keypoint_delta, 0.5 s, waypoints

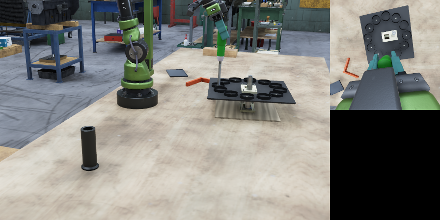R 230 215 1480, 45 89 -6, -13 0 -99, 36. Camera 504, 0 33 94, 100 -1 0

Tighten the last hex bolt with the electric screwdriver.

R501508501497501490499501510
